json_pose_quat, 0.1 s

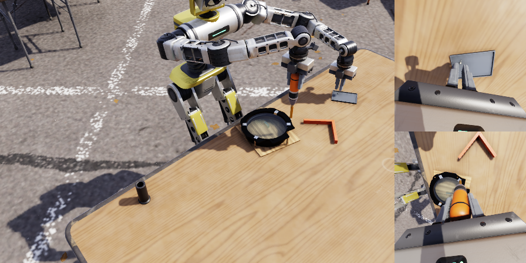R 506 55 269, 0 1 -100, 98 18 0, 36. L 478 426 45, 0 -1 -100, 97 23 0, 10. Base. Camera 1278 -940 1188, -61 40 -68, 61 79 -8
{"right": {"position": [0.506, 0.055, 0.269], "rotation": [0.002, -0.640, -0.768, -0.002], "gripper": 0.036}, "left": {"position": [0.478, 0.426, 0.045], "rotation": [0.003, 0.622, 0.783, -0.003], "gripper": 0.010}, "base": [0.000, 0.000, 0.000]}

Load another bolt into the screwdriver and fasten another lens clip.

{"right": {"position": [0.505, 0.055, 0.260], "gripper": 0.026}}
